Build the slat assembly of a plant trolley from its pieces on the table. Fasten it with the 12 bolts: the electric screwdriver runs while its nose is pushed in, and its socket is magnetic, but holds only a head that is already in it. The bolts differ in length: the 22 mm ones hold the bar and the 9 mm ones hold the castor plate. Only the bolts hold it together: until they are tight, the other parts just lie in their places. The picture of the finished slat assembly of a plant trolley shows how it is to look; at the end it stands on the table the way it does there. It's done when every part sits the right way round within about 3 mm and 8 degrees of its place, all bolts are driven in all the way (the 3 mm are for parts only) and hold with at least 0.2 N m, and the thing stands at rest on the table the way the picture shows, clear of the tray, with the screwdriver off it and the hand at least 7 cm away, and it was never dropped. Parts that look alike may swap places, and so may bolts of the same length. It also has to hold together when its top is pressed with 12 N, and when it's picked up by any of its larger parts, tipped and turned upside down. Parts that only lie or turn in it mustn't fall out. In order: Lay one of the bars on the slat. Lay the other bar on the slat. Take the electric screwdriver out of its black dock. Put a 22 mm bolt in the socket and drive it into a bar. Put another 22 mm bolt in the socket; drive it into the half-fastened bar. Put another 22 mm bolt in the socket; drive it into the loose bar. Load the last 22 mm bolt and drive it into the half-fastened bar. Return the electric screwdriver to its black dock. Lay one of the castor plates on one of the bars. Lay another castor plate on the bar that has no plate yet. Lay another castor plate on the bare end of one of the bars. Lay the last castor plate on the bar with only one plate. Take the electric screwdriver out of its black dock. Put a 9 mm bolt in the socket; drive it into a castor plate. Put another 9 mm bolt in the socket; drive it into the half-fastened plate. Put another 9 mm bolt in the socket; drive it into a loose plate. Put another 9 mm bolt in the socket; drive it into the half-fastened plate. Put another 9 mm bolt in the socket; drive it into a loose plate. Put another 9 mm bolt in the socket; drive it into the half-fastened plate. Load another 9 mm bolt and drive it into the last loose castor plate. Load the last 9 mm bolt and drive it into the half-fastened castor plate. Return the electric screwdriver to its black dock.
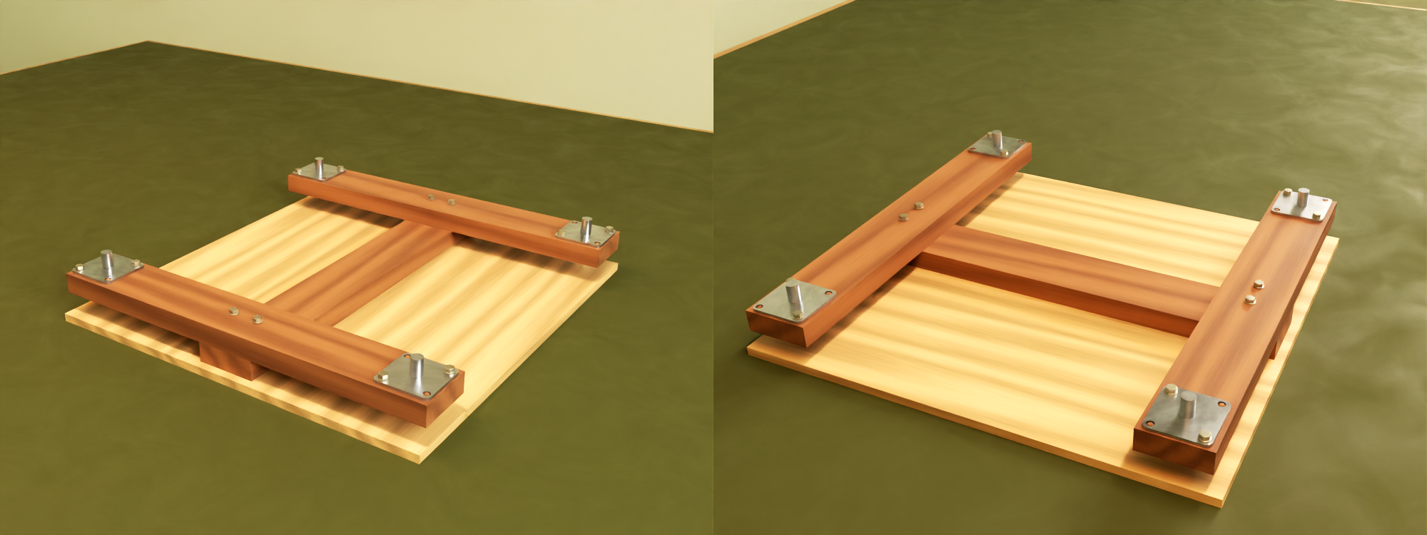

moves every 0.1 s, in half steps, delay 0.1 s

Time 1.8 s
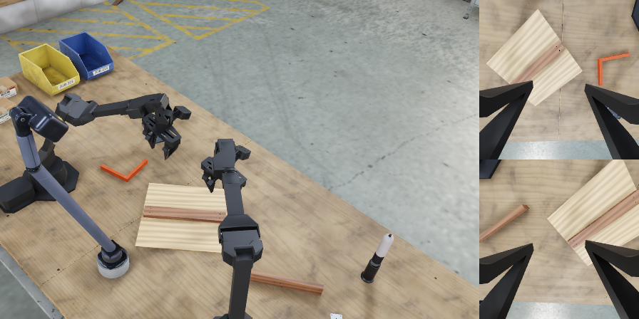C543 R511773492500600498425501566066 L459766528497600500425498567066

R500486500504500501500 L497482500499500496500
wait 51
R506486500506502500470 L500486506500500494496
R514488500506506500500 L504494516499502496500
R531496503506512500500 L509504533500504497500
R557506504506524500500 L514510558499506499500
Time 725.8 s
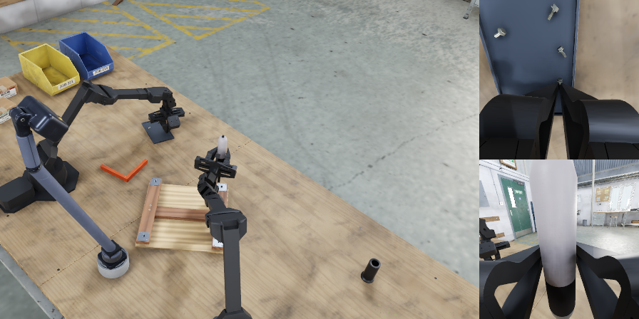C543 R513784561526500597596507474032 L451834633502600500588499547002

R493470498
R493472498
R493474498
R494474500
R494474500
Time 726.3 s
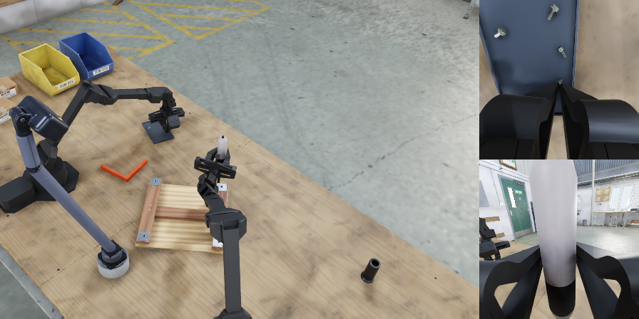C543 R513785561526500597596507474032 L451834633502600500588499547002

R494474500
R496472499
hold
R496468499
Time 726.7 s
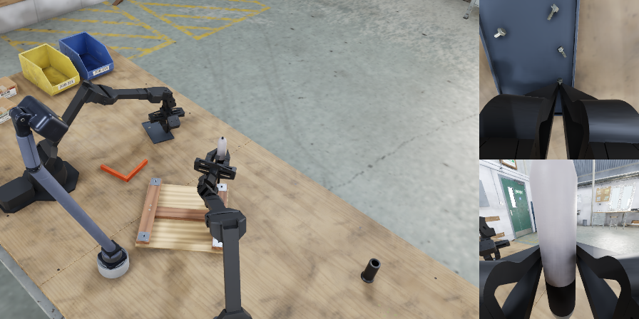C543 R513786561526500597596507474032 L451834633502600500588499547002

hold
hold
hold
hold
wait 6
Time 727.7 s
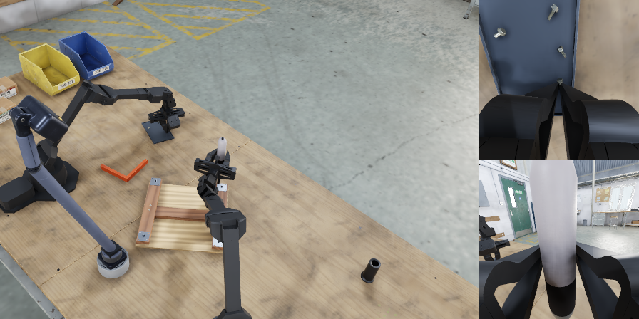C543 R513786561526499597596507474032 L451834633502600500588499547002

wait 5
R496466499 L503500497
R497464500 L506480503503500497500
R497460500 L508456511506500494500
R499466501 L510438513507500493500
R499474501506500500500 L511422514
R499482501504500501500 L518406505507492490500
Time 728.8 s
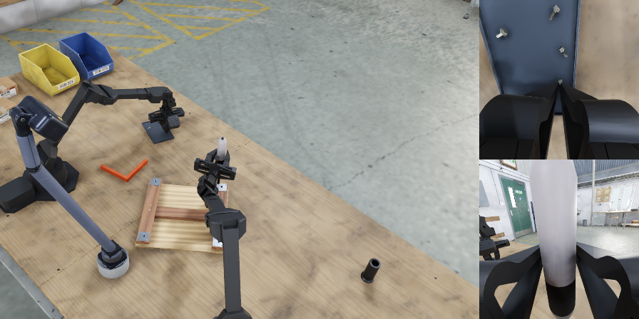C543 R513786561526499597596507474032 L451834633501600499588500547002

R500492503501500501500 L527394491506482489500
R497502503500500500500 L533400468504462490500
R497512503497500500500 L539414446503446492500
R497516500 L547430427503430492500
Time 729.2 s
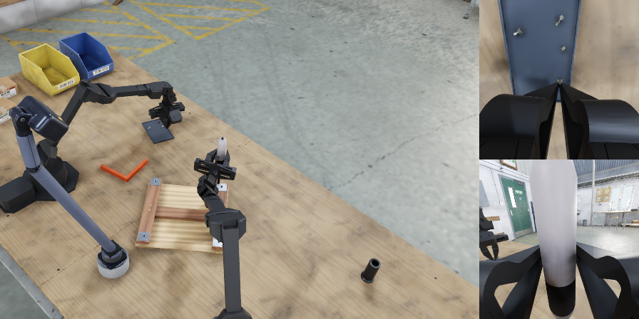C543 R513787561526499597596507474032 L452825631501600499580500559002

R497516500 L548442417503418492500
R499516499496498501500 L546452412500410492500
R499516499 L543456409499406493500
L537458409499404493500
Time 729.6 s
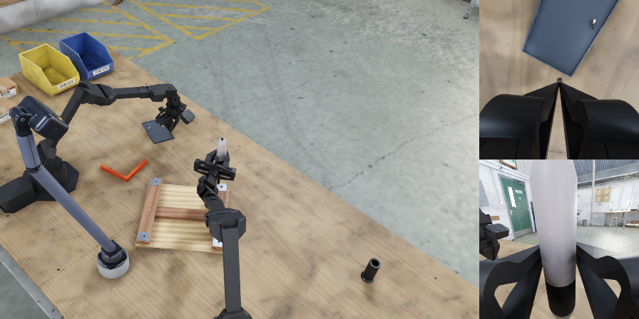C543 R512787561526499597596506474032 L459822618502600499543500590002

R500516497496500501500 L534460409499404493500
L531460406500404492500
L530460404500404492500
R501516499 L527462404499406493500
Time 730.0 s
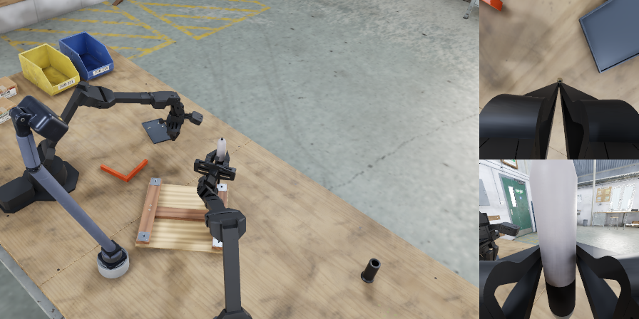C543 R512787561526500597596506474032 L463821606502600499493501600002

R501518499 L526464406499406493500
L523466406499406493500
R501520499 L519466404499404493500
L515464403499404493500
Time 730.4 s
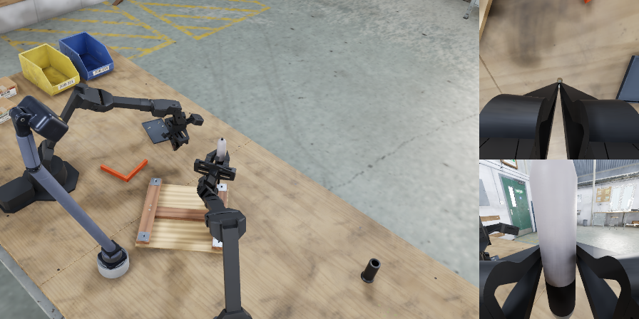C543 R513787561526500597596506474032 L466821589502600499435502576002

L510462404497404494500
L506462403497404494500
L503462402497406494500
L500464402497406494500
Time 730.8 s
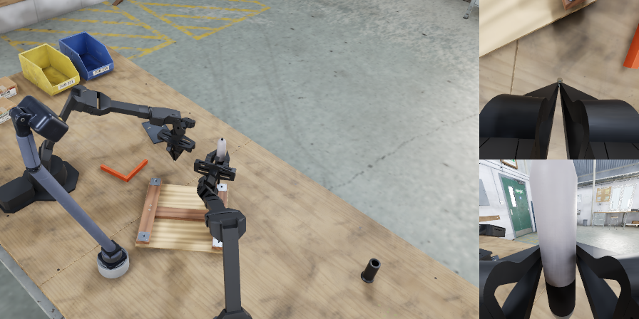C543 R513788561526500597596506474032 L467820575501600498406502534002

L499466404497406494500
L497472411497410494500
R501520499 L497482419497418494500
L497504433499434496500
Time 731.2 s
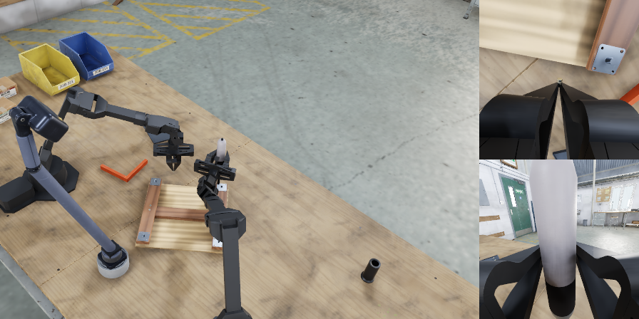C543 R513788561526500597596506474032 L466819559501600498404501473002

L498528446500452497500
L501544463500470497500
L502556479
L502552490
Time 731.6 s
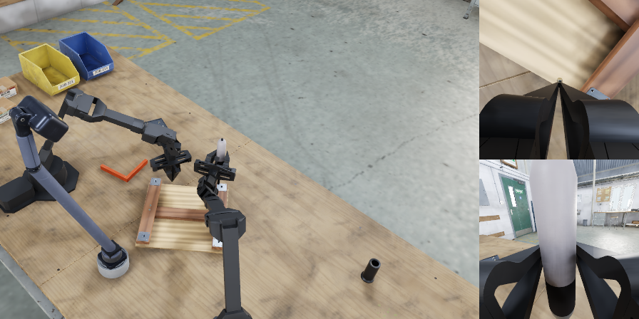C543 R513788561526500597596506474032 L465825551502600498415500448002

R501520499 L501540496
L500526497500498500500
L497518497
L496512499
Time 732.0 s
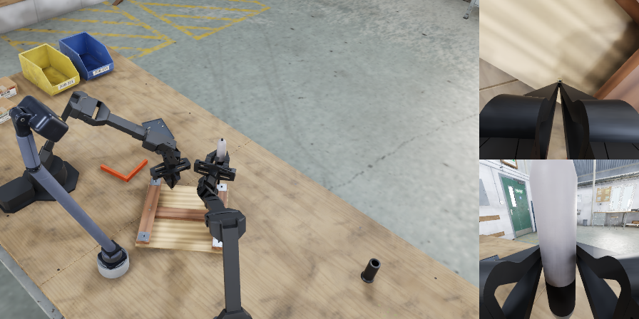C543 R513788561526500597596506474032 L465832550501600498416500447002

L496508499500500500500
L494508497
R499518499 L494508497500500503500
hold
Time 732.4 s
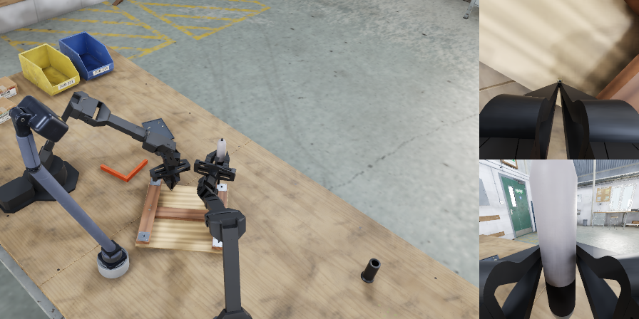C543 R512788561526500597596506474032 L465834550501600498416500446002

R500518500
hold
hold
R499518499
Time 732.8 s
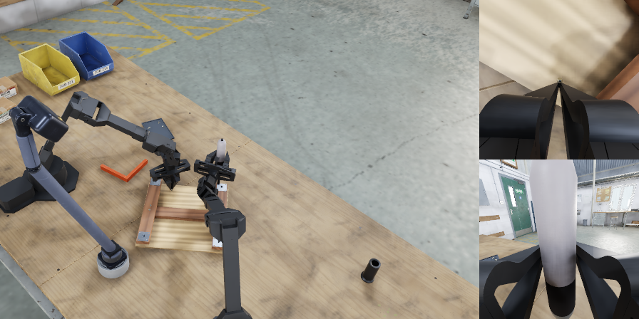C543 R513788561526500597596506474032 L465834550501600498416500446002

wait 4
R500520500
hold
hold
R499520501
R497518500
R499494501501500501500
R499468501506500503500
R497450503508500503500
R497440503511500503500
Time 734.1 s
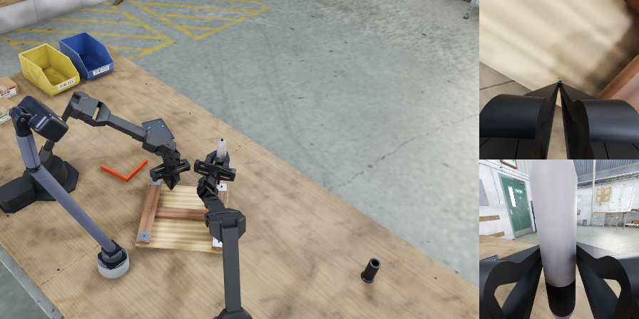C543 R513788561526499597596506474032 L465834550501600498416500446002

R497450503
R496466501507500502500
R496488501503498503500
R496514501499498501500
R496524499496498501500
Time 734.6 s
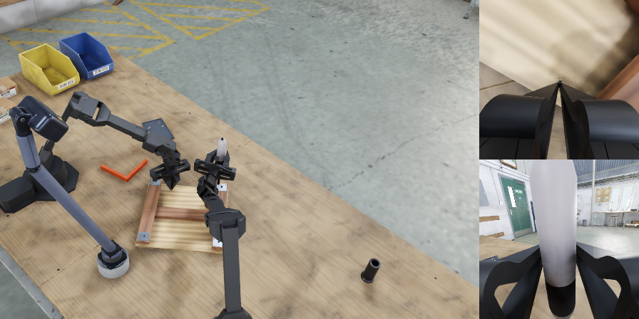C543 R513787561526499597596506474032 L465834550501600498416500446002

R496532499
R496528496
R497528497494500503500
hold
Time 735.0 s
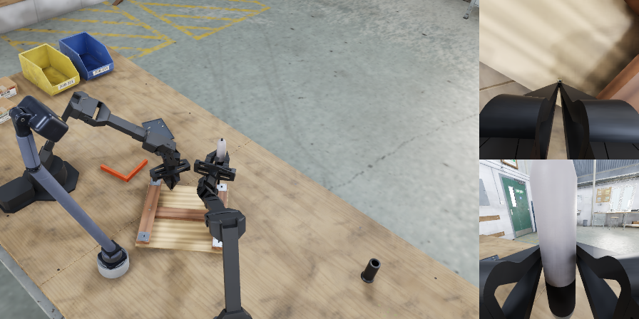C543 R512788561526499597596506474032 L465834550501600498416500446002

hold
hold
hold
hold
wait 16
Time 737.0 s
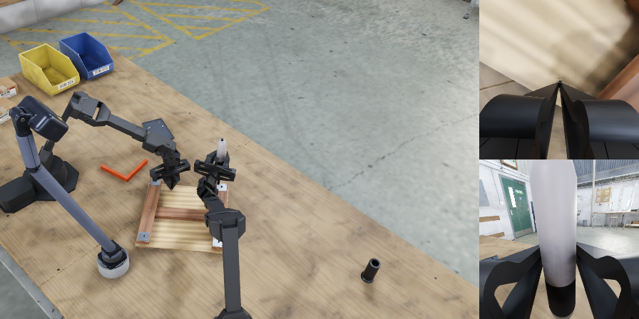C543 R513788561526499597596506474032 L465834550501600498416500446002

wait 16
R496522499496498501500
R497512497497500500500 L494506500
R497476497504500501500
R499436499511500503500
R499414499517500503500
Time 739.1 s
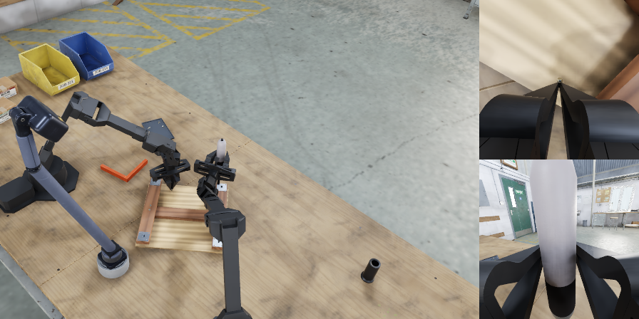C543 R513788561526499597596506474032 L465834550501600498416500446002

R499402501520500503500
R500394500521500505500
R500386500523500503500
R501380499
